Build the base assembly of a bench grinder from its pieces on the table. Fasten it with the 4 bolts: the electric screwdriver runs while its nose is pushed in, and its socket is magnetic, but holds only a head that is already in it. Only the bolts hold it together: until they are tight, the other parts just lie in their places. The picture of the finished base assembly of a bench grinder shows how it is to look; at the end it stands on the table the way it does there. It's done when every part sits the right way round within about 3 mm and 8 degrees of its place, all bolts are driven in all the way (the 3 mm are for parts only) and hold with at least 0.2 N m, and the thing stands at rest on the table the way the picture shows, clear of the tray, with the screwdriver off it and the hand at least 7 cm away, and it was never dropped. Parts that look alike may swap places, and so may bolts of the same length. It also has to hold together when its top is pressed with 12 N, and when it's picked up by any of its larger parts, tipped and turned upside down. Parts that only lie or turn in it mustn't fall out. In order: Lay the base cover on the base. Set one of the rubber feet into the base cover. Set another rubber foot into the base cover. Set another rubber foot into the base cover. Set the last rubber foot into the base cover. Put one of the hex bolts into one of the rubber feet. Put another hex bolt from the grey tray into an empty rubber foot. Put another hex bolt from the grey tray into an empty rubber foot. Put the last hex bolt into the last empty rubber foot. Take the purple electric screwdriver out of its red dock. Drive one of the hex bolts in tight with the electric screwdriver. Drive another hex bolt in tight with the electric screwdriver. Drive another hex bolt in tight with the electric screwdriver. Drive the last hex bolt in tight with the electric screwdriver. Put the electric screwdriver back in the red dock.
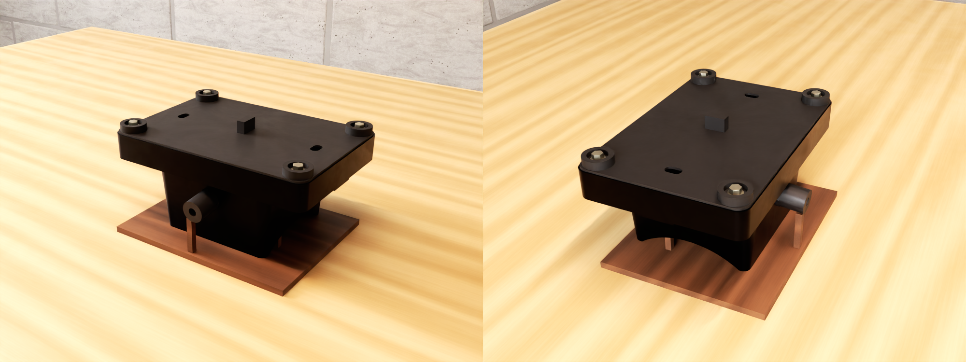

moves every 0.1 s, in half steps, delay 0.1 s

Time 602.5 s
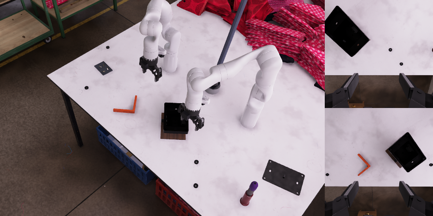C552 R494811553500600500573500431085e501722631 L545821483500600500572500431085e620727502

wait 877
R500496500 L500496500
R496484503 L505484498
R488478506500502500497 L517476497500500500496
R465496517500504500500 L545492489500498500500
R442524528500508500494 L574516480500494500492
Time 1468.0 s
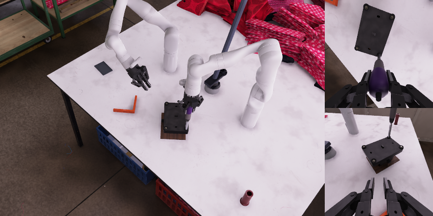C552 R490845565562567459445500417021e450748663 L545825508500600500596500528034e621724509

L500508500
hold
L502508501
hold
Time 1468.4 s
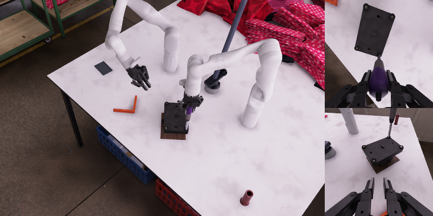C552 R490845565562567459445500417021e450748663 L545825508500600499596500528034e621724509

L501508498
hold
L501508498
hold
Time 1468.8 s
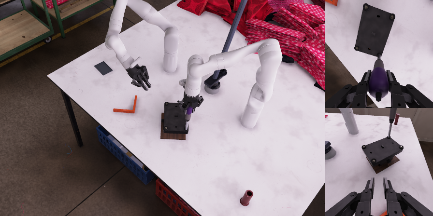C552 R490845565562567459445500417021e450748663 L545826508500600500596500528034e621724509

hold
L500508500
hold
L502508501
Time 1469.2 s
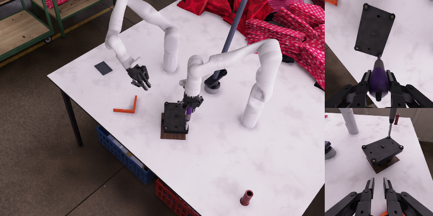C552 R490845565562567459445500417021e450748663 L545826508500600500596500529034e621724508

hold
hold
L500508500
hold
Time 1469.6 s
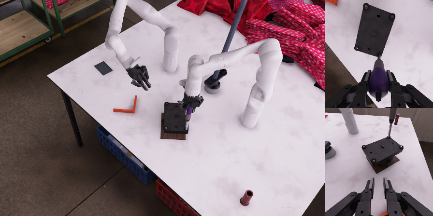C552 R490845565562567459445500417021e450748663 L545826508500600499596500528034e622724509

hold
hold
hold
hold
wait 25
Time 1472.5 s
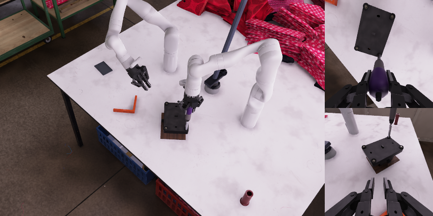C552 R490845565562567459445500417021e450748663 L545826508500600499596500528034e621724509

hold
hold
hold
hold
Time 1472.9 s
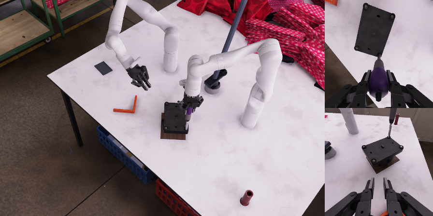C552 R490845565562567459445500417021e450748663 L545826508500600499596500528034e621724509

hold
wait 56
L501496498
L501482498
L502468496
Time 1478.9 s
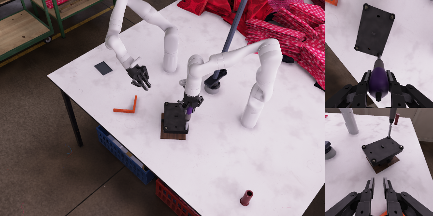C552 R490845565562567459445500417021e450748663 L545825508500600500596500528034e621724509

L504452495
L517454479
L534468457
L550480433
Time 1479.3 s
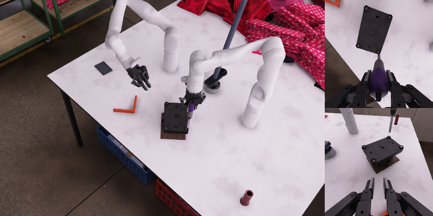C552 R490845565562567459445500417021e450748663 L548817505500600499596500528034e624723511

L559482424
L564482418
Re505494498 L566482419
L567482417
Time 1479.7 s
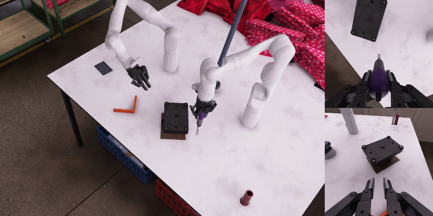C552 R490845565562567459445500417021e450749663 L560814489500600500596500528034e634721513

L567484417
L567486417
L567490417
L568494415
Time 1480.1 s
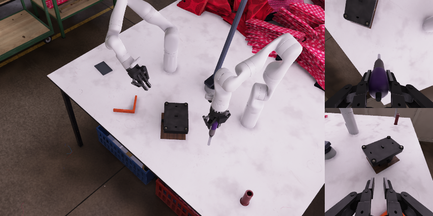C552 R490845565562567459445500417021e450748663 L574811472500600500596500528034e640720513

L567500417
L565500416
L567504417
L569506413e524516456
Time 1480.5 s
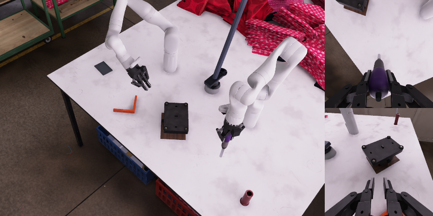C552 R490845565562567459445500417021e450748663 L587811454500600500596500528034e644721509

L568510415
L565512416
L564514418
L564518418
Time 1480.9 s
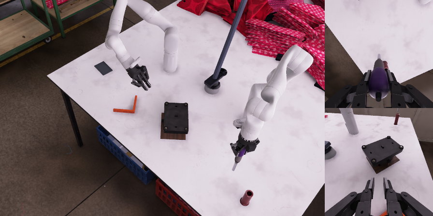C552 R490845565562567459445500417021e450748663 L601813437500600500596500528034e649725500

L564518418
L563516421
L556514430
L541516449
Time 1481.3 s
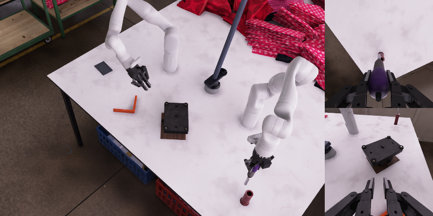C552 R490845565562567459445500417021e450748663 L614817420500600500596500528034e653730489

L524522469
L508516488
L502506496
L500498500
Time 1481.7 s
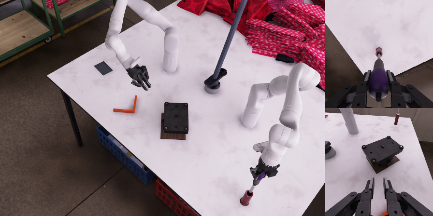C552 R490845565562567459445500417021e450748663 L619821414500600500596500528034e655734484

hold
hold
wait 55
L500508500
L500524500
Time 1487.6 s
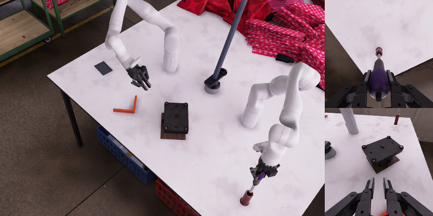C552 R490845565562567459445500417021e450748663 L619821414500600499596500528034e655733484

L502544501
L502558501
L500568500
L499574502
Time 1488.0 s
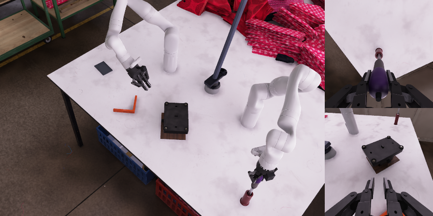C552 R490845565562567459445500417021e450748663 L619831414500600499596500528034e656735483

L499568502
L500552500
L501534498
L500526500
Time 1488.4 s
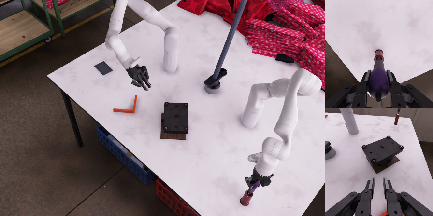C552 R490845565562567459445500417021e450748663 L619844414500600499596500528034e656737479

L500520500
L500516500
L500512500
L500508500
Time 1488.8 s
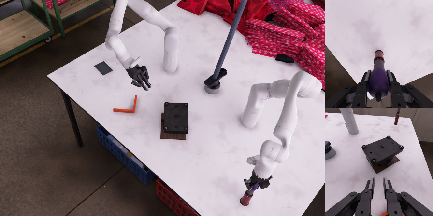C552 R490845565562567459445500417021e450748663 L619848414500600500596500528034e657739477

L502504501
hold
hold
hold
